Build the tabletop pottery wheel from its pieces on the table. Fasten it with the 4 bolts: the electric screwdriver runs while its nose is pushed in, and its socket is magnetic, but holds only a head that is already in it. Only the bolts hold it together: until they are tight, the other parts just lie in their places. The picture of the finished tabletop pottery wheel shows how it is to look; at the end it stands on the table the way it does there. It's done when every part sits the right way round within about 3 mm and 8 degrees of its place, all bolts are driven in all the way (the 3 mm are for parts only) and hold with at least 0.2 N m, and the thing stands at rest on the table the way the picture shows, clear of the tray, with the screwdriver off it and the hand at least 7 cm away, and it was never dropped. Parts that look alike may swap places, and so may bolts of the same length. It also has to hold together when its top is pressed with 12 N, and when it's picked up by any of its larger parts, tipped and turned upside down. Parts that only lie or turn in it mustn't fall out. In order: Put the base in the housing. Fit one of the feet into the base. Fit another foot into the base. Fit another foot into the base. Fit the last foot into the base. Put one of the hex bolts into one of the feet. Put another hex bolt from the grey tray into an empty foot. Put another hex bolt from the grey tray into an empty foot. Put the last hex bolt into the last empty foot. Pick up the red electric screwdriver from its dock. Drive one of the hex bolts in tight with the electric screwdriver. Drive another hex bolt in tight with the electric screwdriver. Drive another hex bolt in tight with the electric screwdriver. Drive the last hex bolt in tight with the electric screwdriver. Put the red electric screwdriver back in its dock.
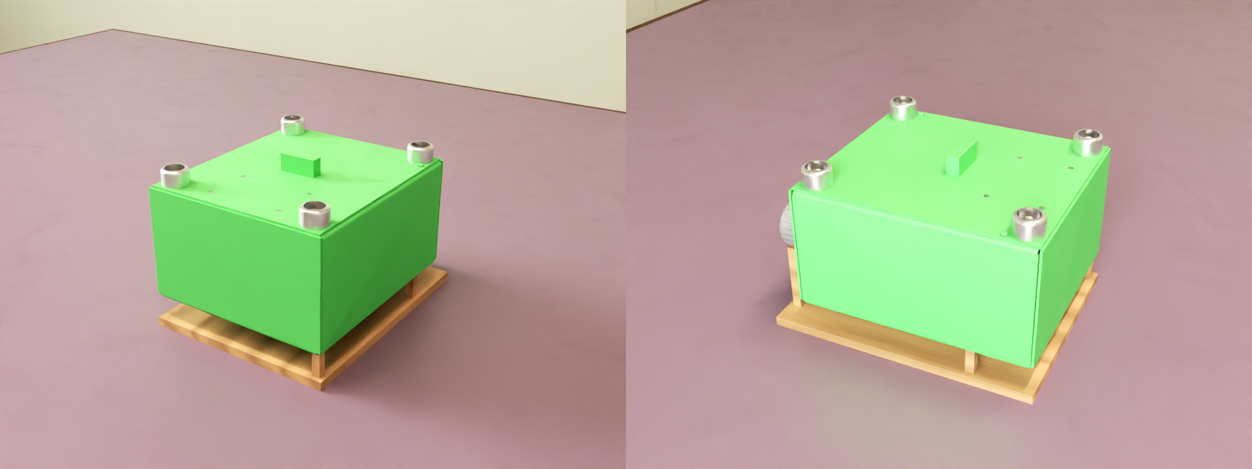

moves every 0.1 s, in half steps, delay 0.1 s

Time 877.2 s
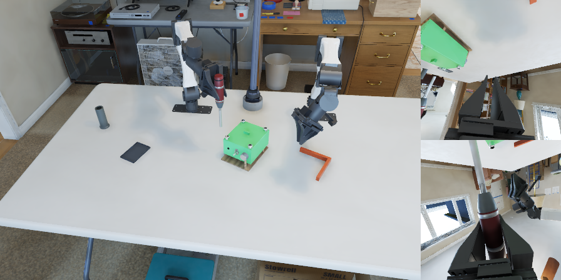C540 R497673516559523423580492559033 L569702484440575474535495406014

R367440442478536502500
R368442454478532504500 L500504498
R367440460478530504500
R366442472480530503500
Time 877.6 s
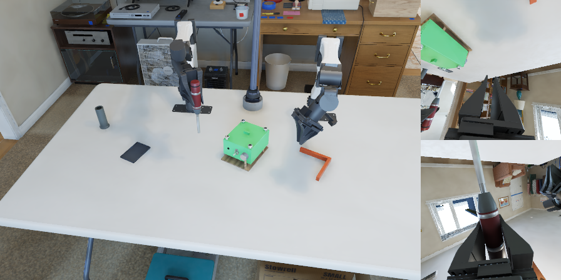C540 R477674509543524413590492542033 L569702484440575474535495406014

R362442480480530505500 L498502500
R365442490481528507500
R365440496479526508500
R366442504481526509500
